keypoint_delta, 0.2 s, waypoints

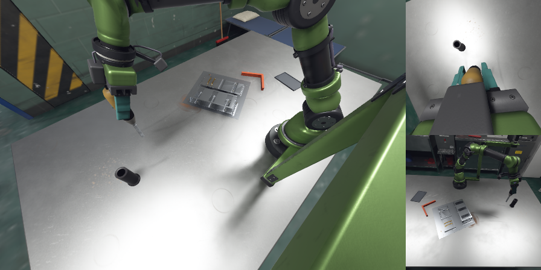R -215 264 243, -34 91 -22, -56 0 83, 37. Camera 531, 0 85 52, 100 0 0

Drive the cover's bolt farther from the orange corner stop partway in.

R518502553508500502508500477
